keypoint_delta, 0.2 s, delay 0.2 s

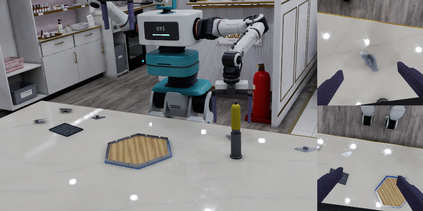R -201 257 1837, 0 100 0, 87 0 -49, 128. L 263 632 1536, 0 100 0, 98 0 -22, 128. Base. Camera 721, -2 34 94, 100 7 0

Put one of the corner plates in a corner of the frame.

R500500500 L501532501430500517570499484
